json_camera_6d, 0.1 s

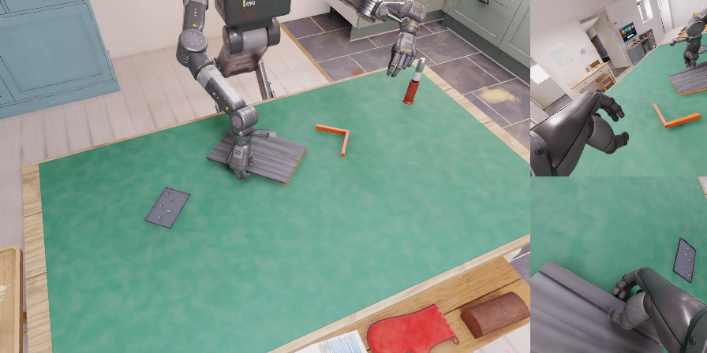R -61 -28 1388, 18 31 93, -40 89 -22, 25, tips 15 27 124, 24 67 125, 6 67 125, -10 40 66, -21 39 59. L 457 -384 1411, -25 81 53, 11 -52 84, 28, tips 15 -26 124, 23 -68 125, 6 -68 125, -10 -40 66, -21 -39 60. Base. Camera 1826, 1 -65 -76
{"right": {"position": [-0.061, -0.028, 1.388], "rotation": [0.899, 0.336, -0.280, -0.400, 0.890, -0.218], "gripper": 0.025, "thumb": [0.015, 0.027, 0.124], "index": [0.024, 0.067, 0.125], "middle": [0.006, 0.067, 0.125], "ring": [-0.010, 0.040, 0.066], "little": [-0.021, 0.039, 0.059]}, "left": {"position": [0.457, -0.384, 1.411], "rotation": [-0.961, -0.274, -0.041, 0.113, -0.524, 0.844], "gripper": 0.028, "thumb": [0.015, -0.026, 0.124], "index": [0.023, -0.068, 0.125], "middle": [0.006, -0.068, 0.125], "ring": [-0.010, -0.040, 0.066], "little": [-0.021, -0.039, 0.060]}, "base": [0.000, 0.000, 0.000]}

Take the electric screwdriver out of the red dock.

{"right": {"position": [-0.045, -0.024, 1.384], "rotation": [0.899, 0.336, -0.281, -0.402, 0.889, -0.222], "gripper": 0.025, "thumb": [0.015, 0.027, 0.124], "index": [0.024, 0.067, 0.125], "middle": [0.006, 0.066, 0.125], "ring": [-0.010, 0.040, 0.066], "little": [-0.021, 0.039, 0.059]}, "left": {"position": [0.458, -0.384, 1.411], "rotation": [-0.961, -0.274, -0.042, 0.113, -0.524, 0.844], "gripper": 0.028, "thumb": [0.015, -0.026, 0.124], "index": [0.023, -0.068, 0.125], "middle": [0.006, -0.068, 0.125], "ring": [-0.010, -0.040, 0.066], "little": [-0.021, -0.039, 0.059]}, "base": [0.000, 0.000, -0.001]}
